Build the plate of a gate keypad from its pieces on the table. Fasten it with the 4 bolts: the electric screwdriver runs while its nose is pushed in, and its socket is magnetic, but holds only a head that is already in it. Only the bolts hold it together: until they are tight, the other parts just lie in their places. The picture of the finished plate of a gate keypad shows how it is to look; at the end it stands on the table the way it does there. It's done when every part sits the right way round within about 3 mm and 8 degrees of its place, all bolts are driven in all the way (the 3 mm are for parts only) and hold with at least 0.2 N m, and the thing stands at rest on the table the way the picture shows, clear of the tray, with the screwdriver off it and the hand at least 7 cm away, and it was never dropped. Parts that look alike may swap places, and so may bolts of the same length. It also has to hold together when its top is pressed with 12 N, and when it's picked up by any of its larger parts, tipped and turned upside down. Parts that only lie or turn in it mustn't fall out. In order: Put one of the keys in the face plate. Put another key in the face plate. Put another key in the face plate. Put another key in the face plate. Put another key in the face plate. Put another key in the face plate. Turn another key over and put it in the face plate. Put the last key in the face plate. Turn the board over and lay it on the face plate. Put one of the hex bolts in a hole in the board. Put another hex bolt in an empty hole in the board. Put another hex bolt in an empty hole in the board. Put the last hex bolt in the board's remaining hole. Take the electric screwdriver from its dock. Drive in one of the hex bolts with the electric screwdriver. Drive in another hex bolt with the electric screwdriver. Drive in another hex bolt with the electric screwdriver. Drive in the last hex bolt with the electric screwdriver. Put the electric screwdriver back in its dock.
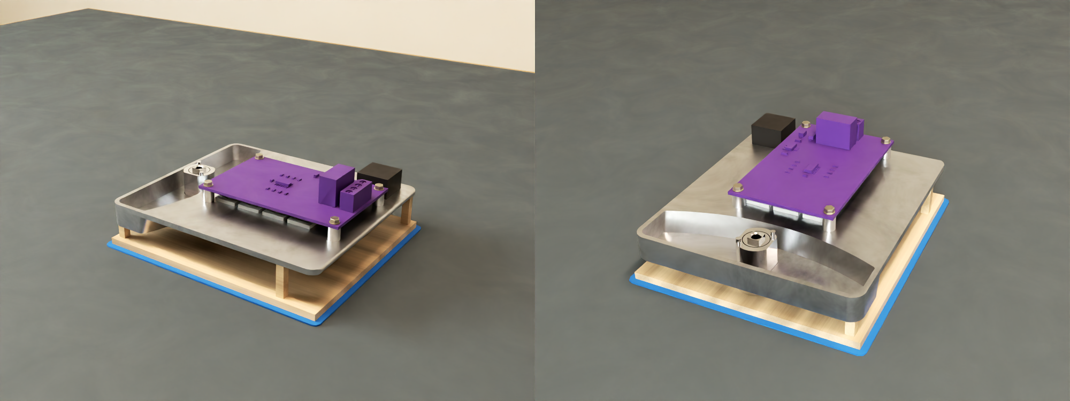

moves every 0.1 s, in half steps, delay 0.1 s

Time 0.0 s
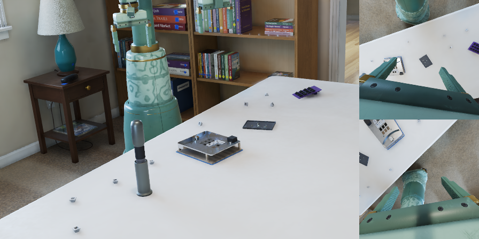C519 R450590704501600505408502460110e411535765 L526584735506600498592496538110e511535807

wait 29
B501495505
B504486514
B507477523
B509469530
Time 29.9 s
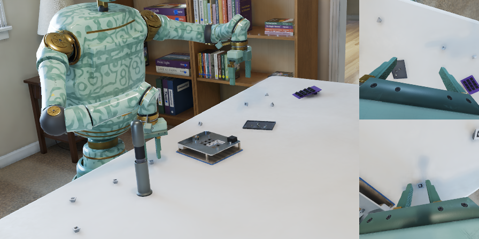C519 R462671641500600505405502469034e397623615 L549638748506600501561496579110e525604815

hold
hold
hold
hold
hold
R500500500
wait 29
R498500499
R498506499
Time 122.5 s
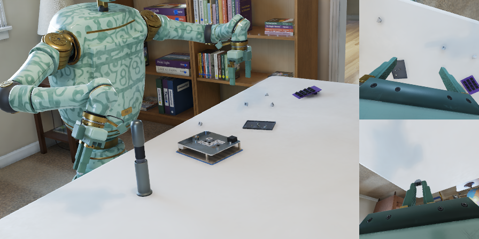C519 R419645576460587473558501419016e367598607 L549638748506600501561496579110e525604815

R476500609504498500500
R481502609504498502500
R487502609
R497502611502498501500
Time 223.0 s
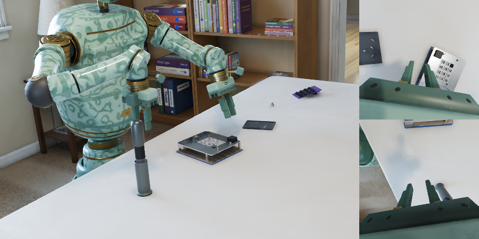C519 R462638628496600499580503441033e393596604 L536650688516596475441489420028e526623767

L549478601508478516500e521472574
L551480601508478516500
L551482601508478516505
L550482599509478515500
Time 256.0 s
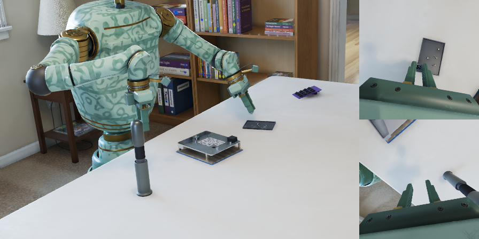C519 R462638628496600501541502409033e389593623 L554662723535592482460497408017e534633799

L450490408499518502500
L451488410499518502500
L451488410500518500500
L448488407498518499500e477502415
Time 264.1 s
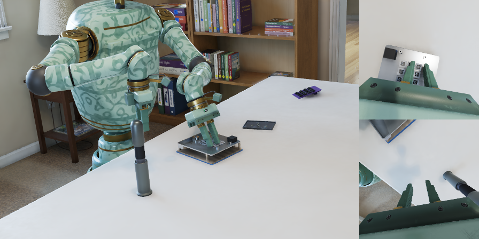C519 R462638628496600501541502409033e389593623 L516664652524591467425496434023e511622739

L512472512503490508500
L520470519508474523500
L530474526514458534528
L536478528519448538500
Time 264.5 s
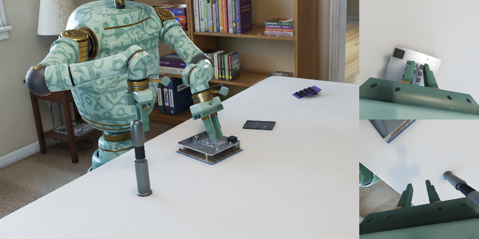C519 R462638628496600501541502409033e389593623 L521658656515596476439490421024e512618738

L532482528521448537540
L528486527522454531527
L525490523519462523528
L520494519512476514500
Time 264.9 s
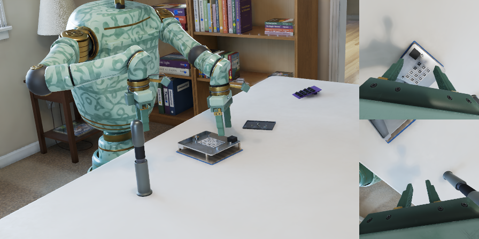C519 R462638628496600501540502409033e389593623 L527655661497600494472493404092e510607731

L514496514506488507500
L511496511
L506496507501498498500
hold
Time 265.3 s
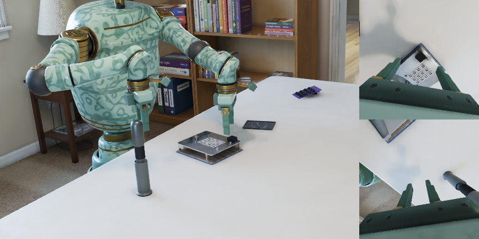C519 R462638628496600501541502409033e389593623 L530654663495600496478495403092e511605731

L500500500500500500500
hold
hold
L499498502
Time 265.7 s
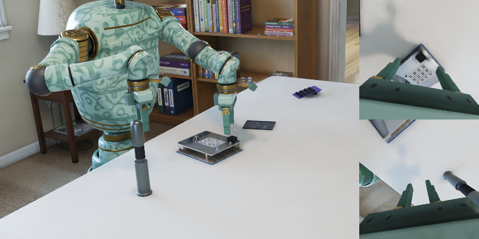C519 R462638628496600501540502409033e389593623 L530655663495600496478495403092e510605731

hold
hold
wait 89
L504492506
L512478518501498498500
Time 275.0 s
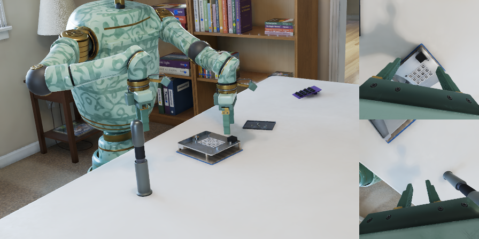C519 R462638628496600501540502409033e389593623 L530654663495600496478495403092e511606731

L529472540
L547476563502496496500
L558486578502494494500
L562498584503492493500
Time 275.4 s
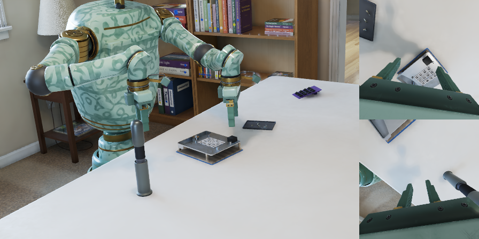C519 R462638628496600501541502409033e389593623 L537649673497600496480496402092e520614741

L564504590503492493500
L566506592503492493500e557520582
L564506592503492493500
L563504589503492493500
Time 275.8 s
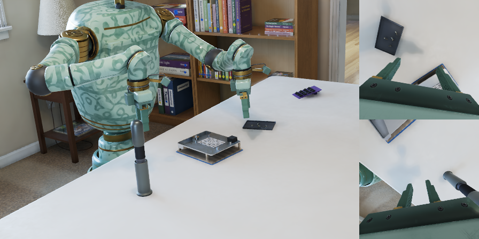C519 R462638628496600501540502409033e389593623 L551650691504600497486498401092e532619758

L563506587503492493500
L564508585504492491500
L563506583502492490500
L563502583502490490500
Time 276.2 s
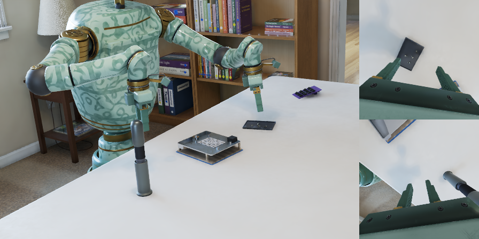C519 R462638628496600501540502409033e389593623 L565651709511599499491500400092e538622774

L565500583501490492500
L565500583501492492500
L565502588502492490500
L562502591500492489500
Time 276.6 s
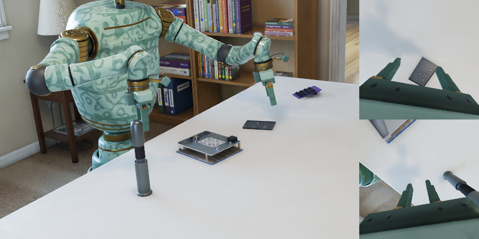C519 R462638628496600501540502409033e389593623 L579652727517599501498501400092e541622788

L563504589500492489500
L562506584500490489500
L564506585500490489500
L567504589500492489500e495502548
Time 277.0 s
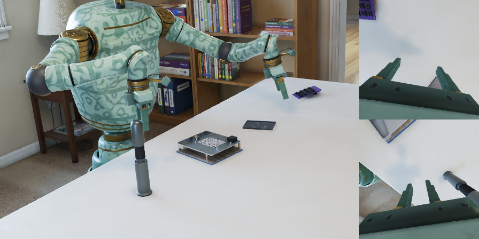C519 R462638628496600501540502409033e389593623 L593653746525597502505501400092e541622801

L565504588500492489500
L563504587500492489500e495498539
L565502588500492489500
L563502589500492489500
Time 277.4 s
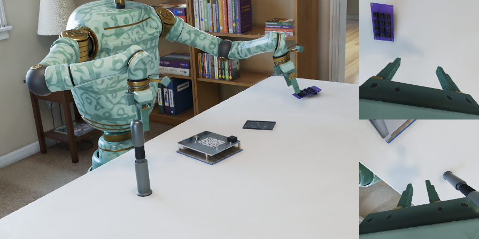C519 R462638628496600501540502409033e389593623 L607654764531595503511500401092e540621810

L562502591500492489500
L559502587499494491500
L560504586498494490500
L560506584498494490500
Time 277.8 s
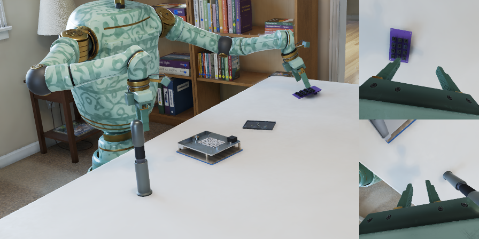C519 R462638628496600501540502409033e389593623 L620655783537593505516499401092e541618817

L557508576499494491500
L549510564499494493500
L537514546500496494500
L524516530500498496500
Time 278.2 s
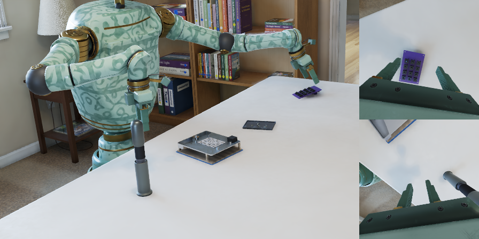C519 R462638628496600501540502409033e389593623 L632658799542591506520497402092e542615817

L512514514
L507508505
hold
L500500500
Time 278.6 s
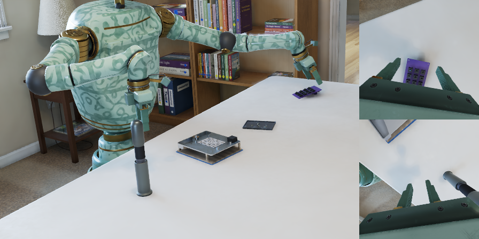C519 R462638628496600501540502409033e389593623 L635660802543590506520496402092e543614815

hold
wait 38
L499504502
L499512502
L497522501
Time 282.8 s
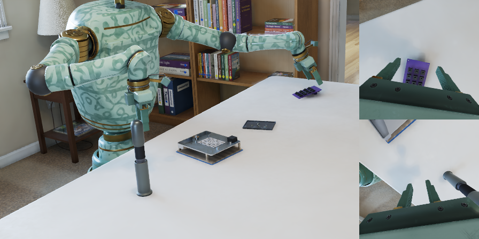C519 R462638628496600501540502409033e389593623 L635661802543590506521496402092e543615815

L498526499
L500528500
L500526500
L500518500
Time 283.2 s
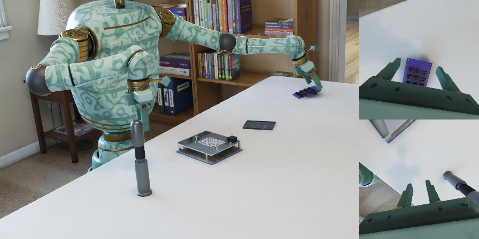C519 R462638628496600501541502409033e389593623 L635667802543590506521496402092e542616813

L500508500
L500504500
hold
hold
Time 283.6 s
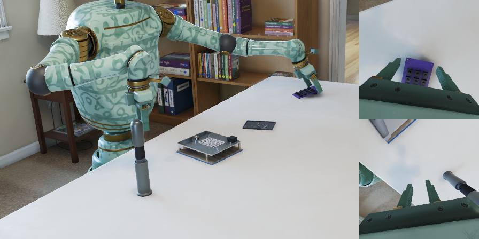C519 R462638628496600501540502409033e389593623 L635670802543590506521496402092e542617813

L500500500500500500495
hold
L500498500501500498495
hold
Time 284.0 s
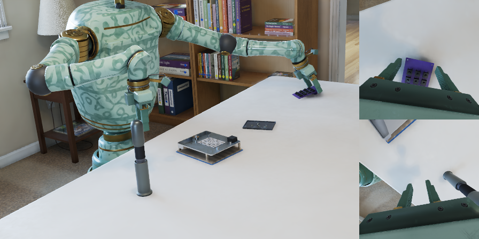C519 R462638628496600501540502409033e389593623 L635670802543590506521497402083e542617813

L497498501500500500495
hold
L499500502500500500495
hold
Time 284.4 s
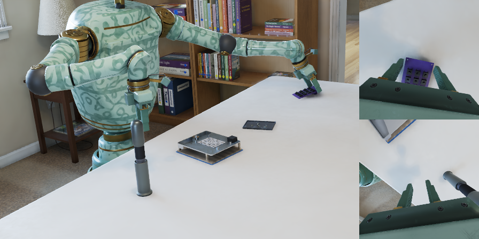C519 R462638628496600501540502409033e389593623 L635669802543590506521497402073e542617813

L500498500500500500495
hold
L498498499500500500495
hold
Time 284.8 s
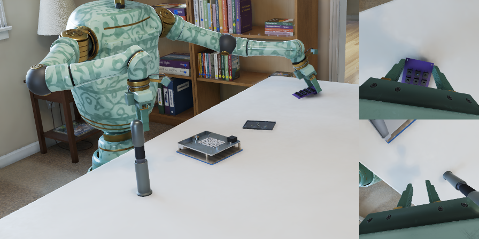C519 R462638628496600501541502409033e389593623 L635670802543590506521497402071e542617813

hold
hold
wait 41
L496484498
L493462495
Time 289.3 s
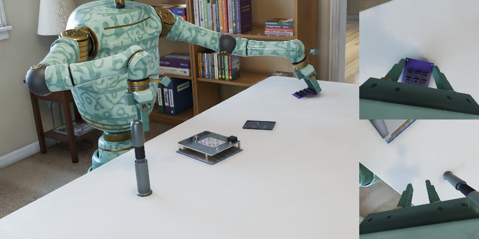C519 R462638628496600501540502409033e389593623 L635668801543590506521497402071e542617814

L481438488494500504500
L467424475487500510500
L451426462483500515500
L435438449480502518500
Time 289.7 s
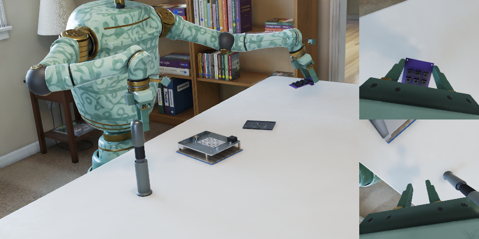C519 R462638628496600501540502409033e389593623 L628654797539592499521490403071e541615820

L426454443479502519500
L421464439478502521500
L420470436477502525500
R500498500500500500505 L420474436475500524500
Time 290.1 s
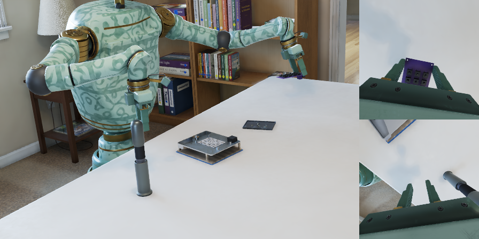C519 R462638628496600501540502409033e389593623 L612646784525596484522479405071e539615825

R506496511502498496500 L420476436475500524500
R516492528505496493513 L421476435477502525500
R529486549515490485500 L421476435476502527500
R540478564524484473509 L423478435476502527500
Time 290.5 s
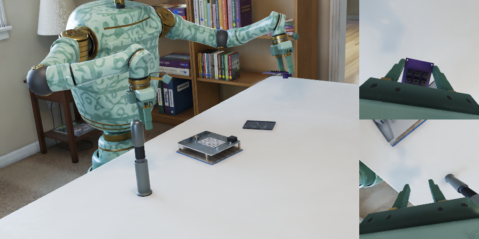C519 R466637633502600506544505410048e390593623 L596641771509594468526467409071e538614828

R543476574530478465500 L421478439476502527500
R544476577531476461510 L421474441476502527500
R545476575531476457500 L421472441476502527500
R545478575531476452510 L420474438476502527500e497510497
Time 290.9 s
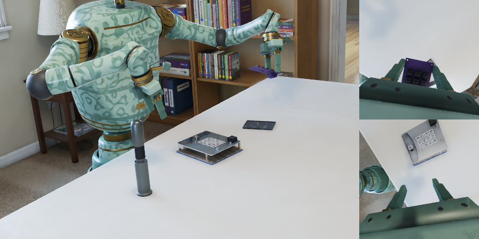C519 R475632649526592530560509421067e388598624 L579636759491588453532458415071e538613830

R544480572532478450500 L420474436477502529500
R544480570530480448509 L420476436477502529500
R545478569527480446500 L423476435478502528500
R544476570526482444506 L425476436478502528500
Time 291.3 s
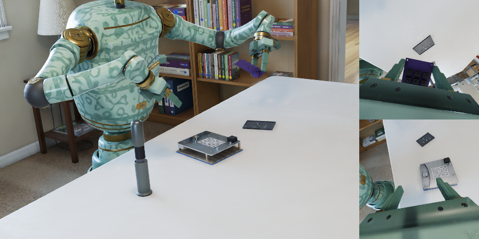C519 R486627666552565555575496434092e385606627 L561631744472574439542452423071e537616828

R544476570526486442500 L423474435480502528500
R546476571524488443500 L418472436480502528500e494534474
R544476570522490442500 L420474438480504526500
R545478575522494442500 L418476436480504526500
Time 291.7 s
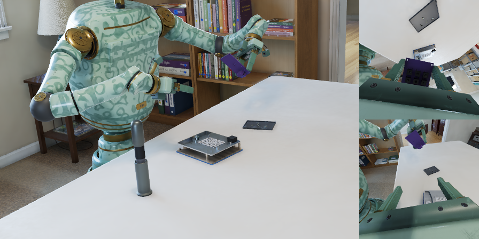C519 R494623679565534568576478438092e387621633 L546626733459560431549451428071e536623823

R547480574521496444500 L420476432483504525500
R550480573520498446500 L422478433484504524500
R548484566518500451500 L428486438485502520500
R544488560517502459500 L438494446486502518500
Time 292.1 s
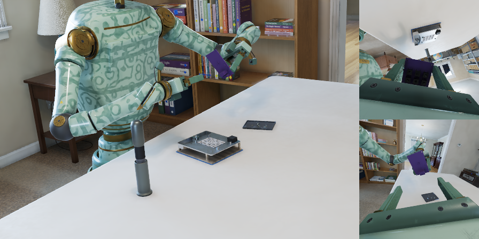C519 R505619694570497572564459436092e397644650 L530623719448544427556452432071e534630814

R534490544512504472500 L454498459490502513500e482536464
R523492529506502485500 L470502472495500507500
R515494517 L483504484498500504500
R507496509501500498500 L490502492
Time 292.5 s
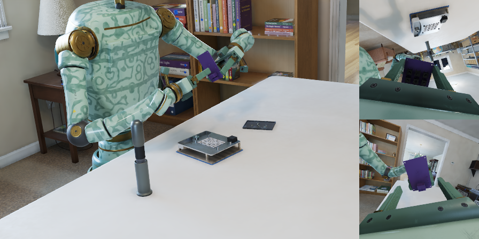C519 R510618701569483570558454432092e404652661 L523623712445537425558453434071e531636808

R502500505 L494502498
hold
hold
L500498500
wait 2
